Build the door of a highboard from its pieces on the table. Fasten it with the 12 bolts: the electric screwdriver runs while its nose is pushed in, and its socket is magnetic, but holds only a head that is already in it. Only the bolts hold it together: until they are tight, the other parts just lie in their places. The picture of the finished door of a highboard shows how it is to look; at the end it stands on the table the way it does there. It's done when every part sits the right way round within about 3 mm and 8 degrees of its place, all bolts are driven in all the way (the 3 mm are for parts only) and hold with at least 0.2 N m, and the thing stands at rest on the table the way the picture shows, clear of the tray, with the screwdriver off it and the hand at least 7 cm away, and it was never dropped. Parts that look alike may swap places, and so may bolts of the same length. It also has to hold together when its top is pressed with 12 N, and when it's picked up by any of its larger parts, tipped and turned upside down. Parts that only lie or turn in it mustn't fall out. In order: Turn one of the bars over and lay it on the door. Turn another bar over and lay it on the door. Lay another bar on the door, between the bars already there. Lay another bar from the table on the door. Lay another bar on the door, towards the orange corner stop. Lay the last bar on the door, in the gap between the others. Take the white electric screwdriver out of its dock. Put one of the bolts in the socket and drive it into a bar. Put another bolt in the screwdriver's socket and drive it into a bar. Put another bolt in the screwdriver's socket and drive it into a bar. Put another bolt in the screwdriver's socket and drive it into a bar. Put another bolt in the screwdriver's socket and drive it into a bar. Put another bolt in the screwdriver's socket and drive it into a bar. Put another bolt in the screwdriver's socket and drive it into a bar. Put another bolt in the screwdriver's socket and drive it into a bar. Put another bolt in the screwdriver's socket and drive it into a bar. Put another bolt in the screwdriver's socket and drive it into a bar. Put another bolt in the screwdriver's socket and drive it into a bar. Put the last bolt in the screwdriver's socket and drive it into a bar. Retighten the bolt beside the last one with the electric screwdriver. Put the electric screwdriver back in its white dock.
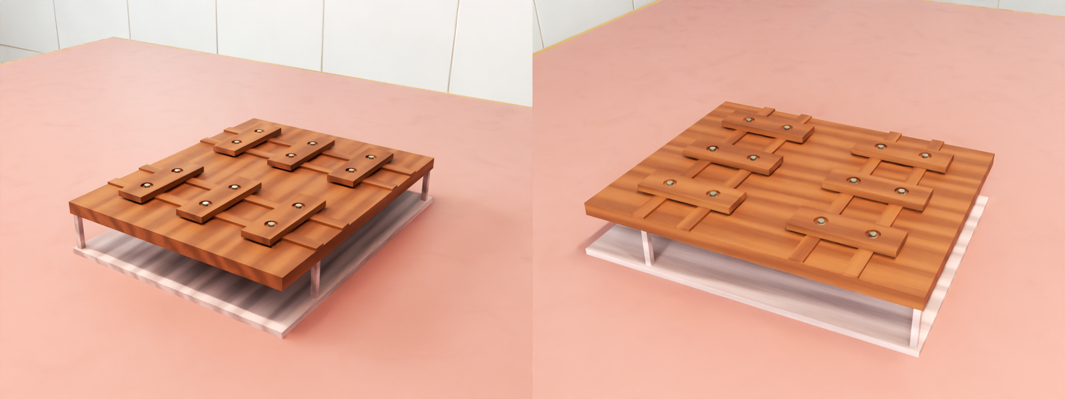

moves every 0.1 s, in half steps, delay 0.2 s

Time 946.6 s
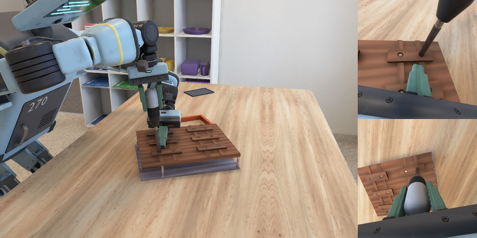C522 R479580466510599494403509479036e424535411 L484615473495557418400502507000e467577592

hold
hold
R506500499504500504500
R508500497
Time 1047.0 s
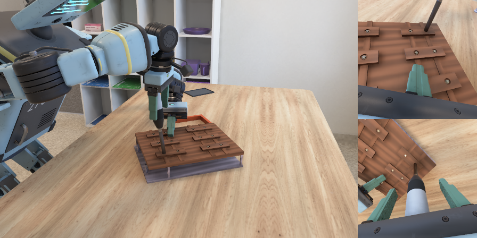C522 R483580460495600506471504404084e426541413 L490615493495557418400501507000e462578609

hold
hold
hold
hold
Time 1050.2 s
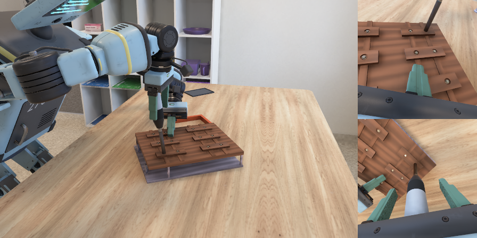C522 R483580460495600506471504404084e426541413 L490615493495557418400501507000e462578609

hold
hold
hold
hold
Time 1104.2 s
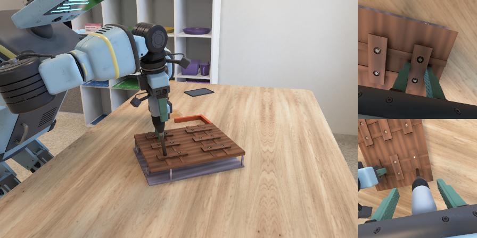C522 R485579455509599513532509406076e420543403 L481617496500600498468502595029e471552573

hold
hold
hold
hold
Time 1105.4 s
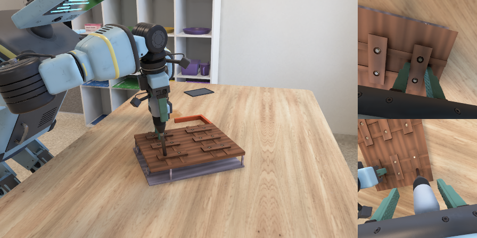C522 R485579455509599513532509406076e420543403 L481617496500600498468502595029e471552573

hold
hold
hold
hold
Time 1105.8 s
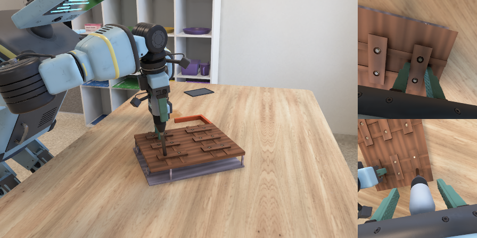C522 R485579455509599513532509406076e420543403 L481617496500600498468502595029e471552573

hold
hold
hold
hold
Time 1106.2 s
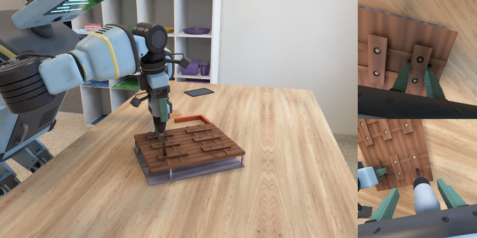C522 R485579455509599513532509406076e420543403 L481617496500600498468502595029e471552573

hold
hold
hold
hold
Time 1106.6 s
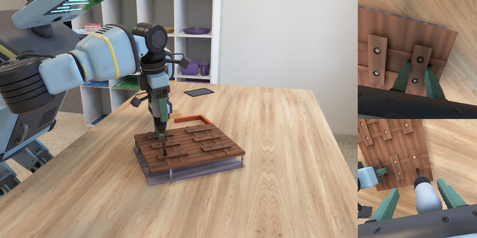C522 R485579455509599513532509406076e420543403 L481617496500600498468502595029e471552573

hold
hold
hold
hold
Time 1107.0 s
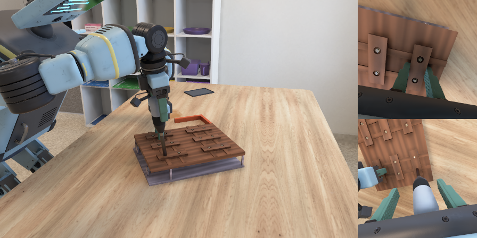C522 R485579455509599513532509406076e420543403 L481617496500600498468502595029e471552573

hold
hold
hold
hold
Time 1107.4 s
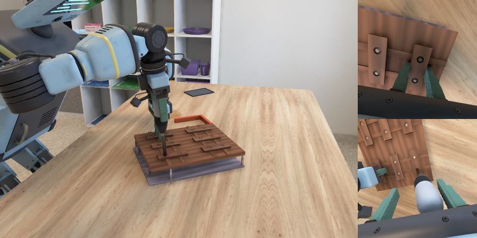C522 R485579455509599513532509406076e420543403 L481617496500600498468502595029e471552573

hold
hold
hold
hold
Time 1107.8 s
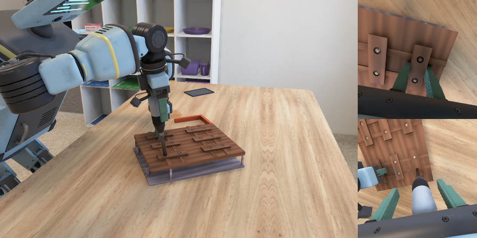C522 R485579455509599513532509406076e420543403 L481617496500600498468502595029e471552573

R502502498500500500490
R500504496502502500500
R496508496504504500500
R493508495506504497500
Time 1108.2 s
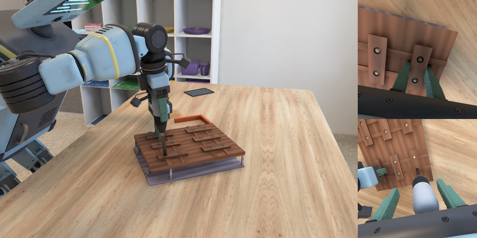C522 R485579454509599513531509406066e419543402 L481617496500600498468502595029e471552573

R493508495506504497500
R496504496
hold
hold
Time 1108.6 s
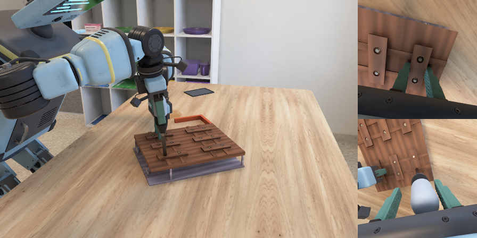C522 R483581453511598516529512405066e417545400 L481617496500600498468502595029e471552573

R502502500500500500460
R502502500500500500460
R500502500500500500460
R500500500500500500460
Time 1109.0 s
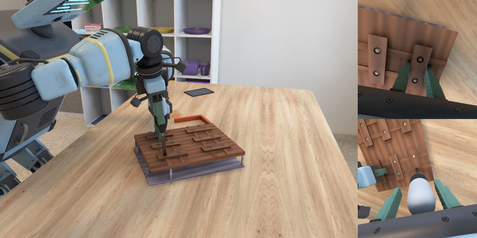C522 R483581453511598516529512405052e417545399 L481617496500600498468502595029e471552573

R502500498500500500490
R502500498498500500490
R500500498498502500490
R500500498498500500464
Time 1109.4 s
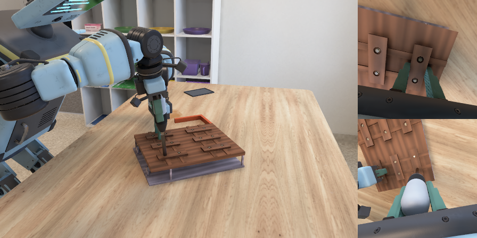C522 R484581453511598517529513405036e417545399 L481617496500600498468502595029e471552573

hold
R500500498
hold
hold
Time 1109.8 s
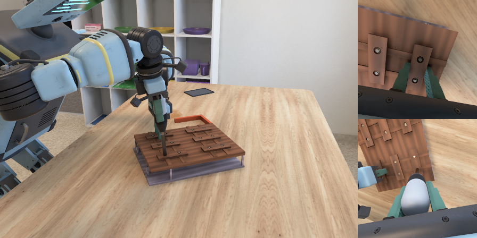C522 R483581453511598518529514405036e417545399 L481617496500600498468502595029e471552573

hold
hold
hold
R500500498
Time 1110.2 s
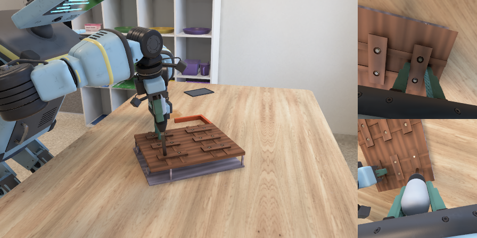C522 R484581453511598517529513405036e417545399 L481617496500600498468502595029e471552573

hold
hold
hold
hold
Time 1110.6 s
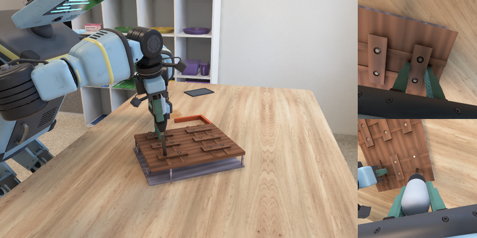C522 R483581453512598518529514405036e417545399 L481617496500600498468502595029e471552573

hold
hold
hold
hold
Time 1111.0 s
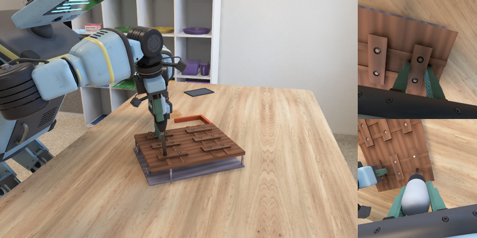C522 R483581454511598517529513405036e417545399 L481617496500600498468502595029e471552573

hold
R500504498 L502502498
R500502498
hold
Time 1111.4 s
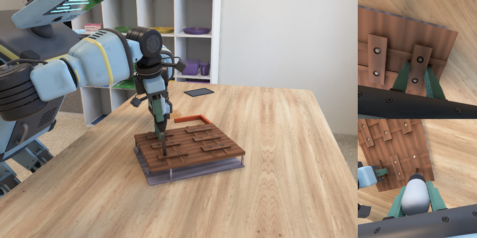C522 R483581453512598517529513405035e417545399 L481617496500600498468502595029e471552573

hold
hold
R500504498 L502504498
R500502498 L502508498
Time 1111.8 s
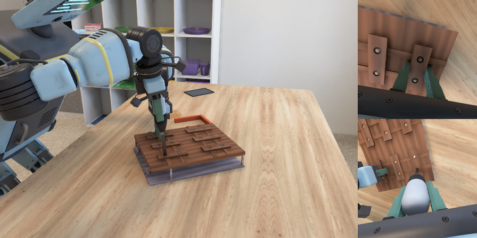C522 R483581453512598518529513405035e417545399 L481617496500600498468502595029e471552573

R500504498 L502512498
R502502498 L500516498
L500518498
hold
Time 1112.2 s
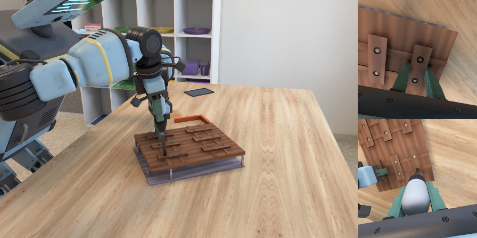C522 R483581453512598518529514405036e416545399 L481617496500600498468502595029e471552573

hold
hold
R500504498
R500506498
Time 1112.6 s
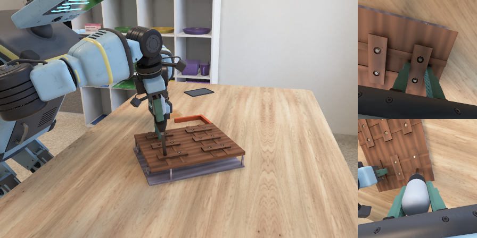C522 R484580453512598517529513405036e417545399 L481617496500600498468502595029e471552573

R500504498
R502502498
R502500498
R500500498
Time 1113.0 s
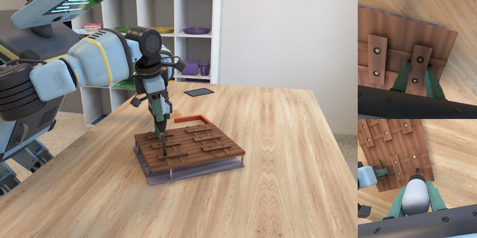C522 R483580453512598518529513405035e416545399 L481617496500600498468502595029e471552573

R500500498
hold
hold
R500498498
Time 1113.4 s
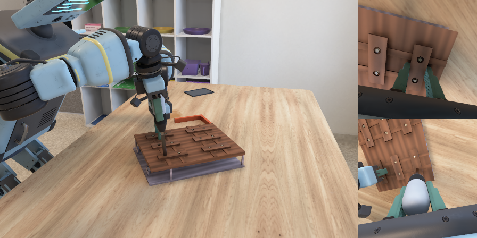C522 R483580453512598518529513405036e416545399 L481617496501600498468502595029e471552573

hold
hold
hold
hold
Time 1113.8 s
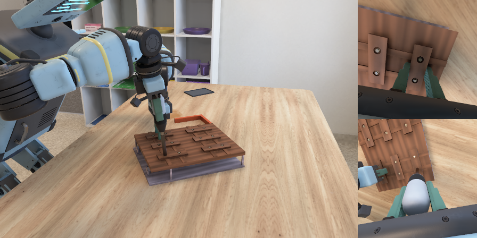C522 R483580453512598517529513405035e417545399 L481617496501600498468502595029e471552573

hold
R502502498
R502500498
R502498498
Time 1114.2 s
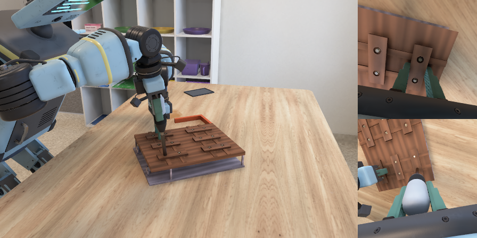C522 R483580453512598517529513405036e417545399 L481617496501600498468502595029e471552573

hold
R500496498
hold
hold
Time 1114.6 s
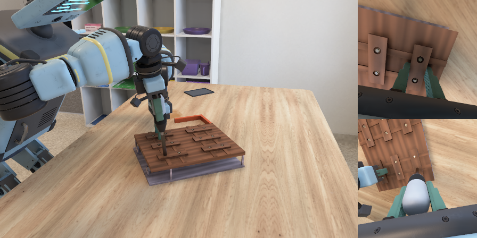C522 R483580453512598518529514405036e417545399 L481617496501600499468502595029e471552573

hold
hold
hold
hold
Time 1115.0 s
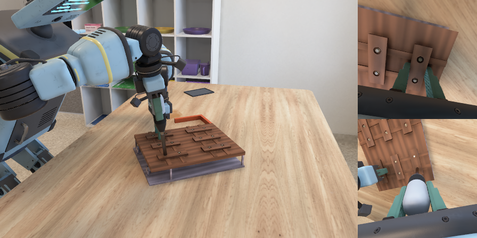C522 R483580453512598517529513405036e417544399 L481617496501600499468501595029e471552573

hold
hold
hold
hold
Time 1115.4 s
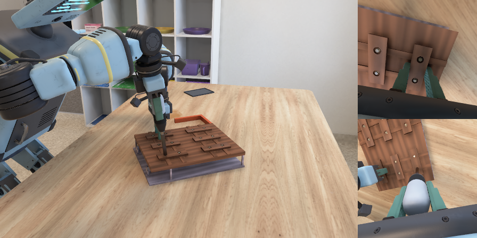C522 R483579453512598517529513405036e417544399 L481617496501600499468501595029e471552573

hold
hold
hold
hold
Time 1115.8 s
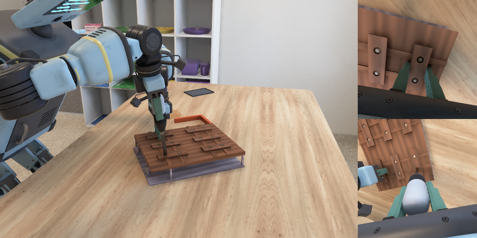C522 R483580453512598517529513405036e417544399 L481617496501600499468501595029e471552573

hold
hold
hold
hold
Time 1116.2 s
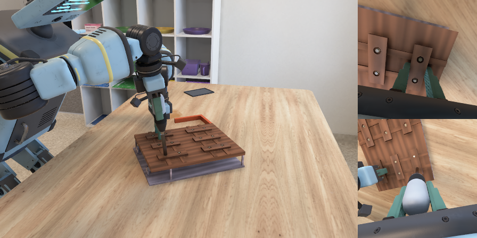C522 R483580453512598517529513405036e417544399 L481617496501600499468501595029e471552573

hold
hold
hold
hold
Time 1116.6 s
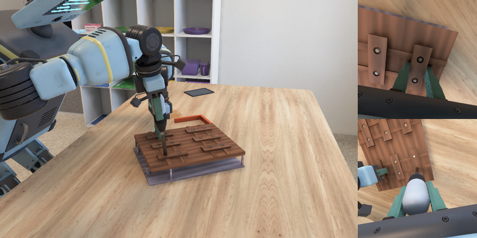C522 R483580453512598517529513405036e417544399 L481617496501600499468501595029e471552573

hold
hold
hold
hold
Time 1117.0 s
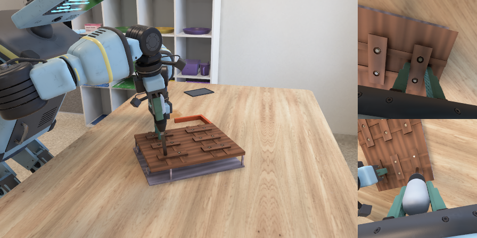C522 R483580453512598517529513405036e417544399 L481617496501600499468501595029e471552573

hold
hold
hold
hold
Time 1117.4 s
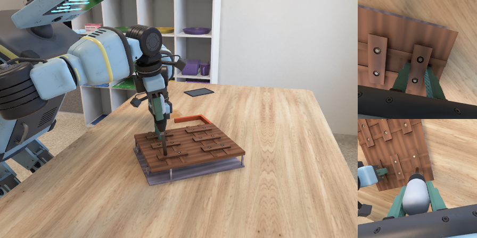C522 R483580453512598517529513405036e417544399 L481617496501600499468501595029e471552573

hold
hold
hold
R502498498498500502500
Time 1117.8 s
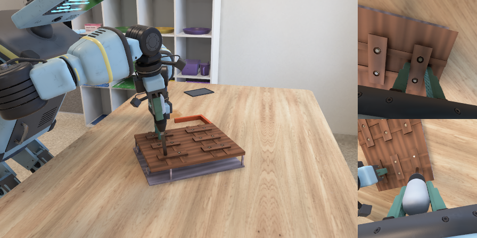C522 R483580453512598517529513405036e417544399 L481617496501600499468501595029e471552573

hold
R500500498
hold
hold
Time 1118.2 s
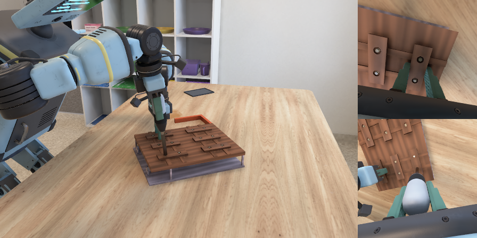C522 R483579453511598517529513405036e417544399 L481617496501600499468501595029e471552573

R500498498
R500496496
R500494496
hold
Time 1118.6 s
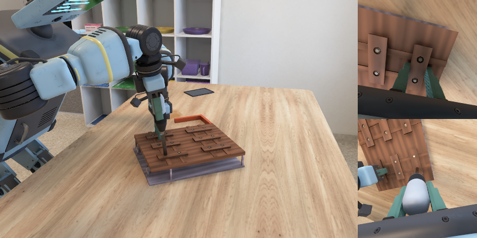C522 R483579453512598517529513405036e417544399 L481617496501600499468501595029e471552573

hold
R500498498
hold
hold
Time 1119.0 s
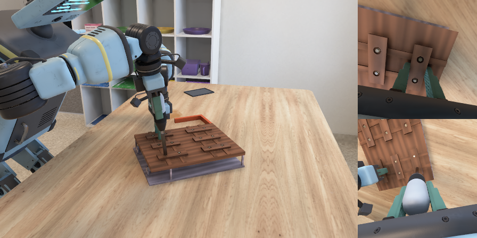C522 R483579453512598517529513405036e417544399 L481617496501600499468501595029e471552573

hold
hold
hold
hold
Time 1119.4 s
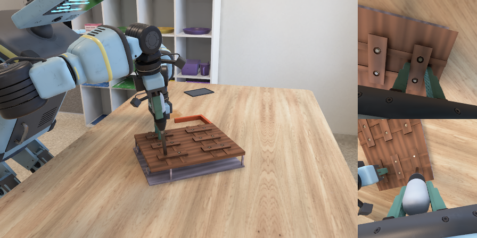C522 R483578453512598517529513405036e417544399 L481617496501600499468501595029e471552573

hold
R502498496
R502496498
R500496498
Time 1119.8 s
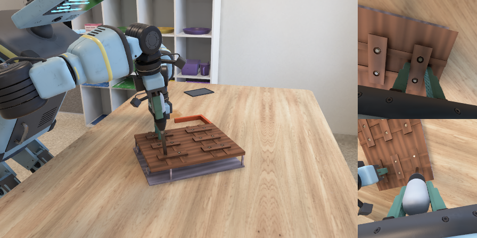C522 R483578453512598517529513405036e417544399 L481617496501600499468501595029e471552573

R500496498
R502496498
hold
hold
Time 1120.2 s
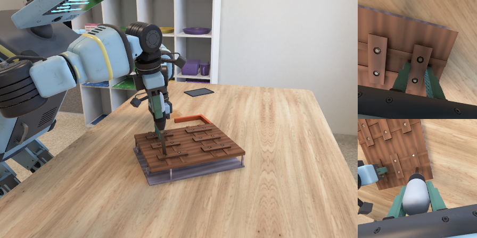C522 R483578453511598516529512405036e417543399 L481617496501600499468501595029e471552573

hold
hold
hold
hold
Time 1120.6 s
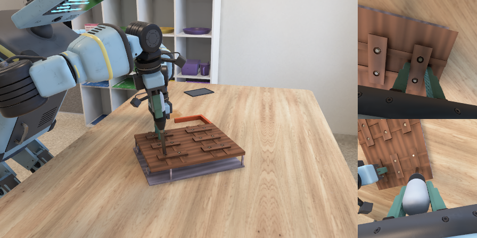C522 R483578452511598516529512405036e417543399 L481617496501600499468501595029e471552573

hold
hold
hold
hold
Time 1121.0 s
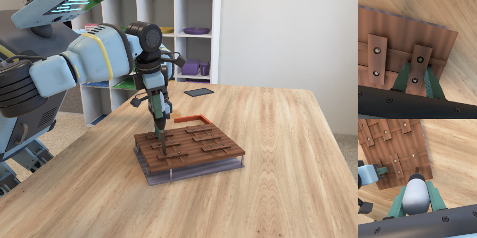C522 R483578452511598516529512405036e417543399 L481617496501600499468501595029e471552573

hold
hold
hold
hold
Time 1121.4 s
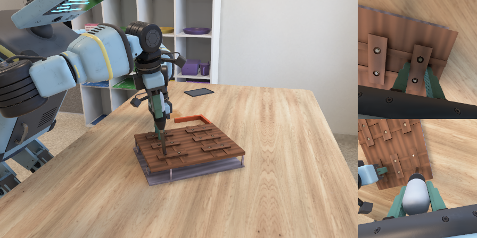C522 R483578452511598516529512405036e417543399 L481617496501600499468501595029e471552573

hold
hold
hold
hold
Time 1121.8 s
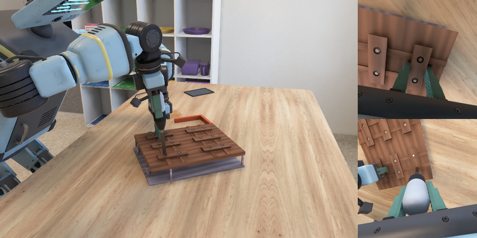C522 R483578452511598516529512405036e417543399 L481617496501600499468501595029e471552573

hold
hold
hold
hold
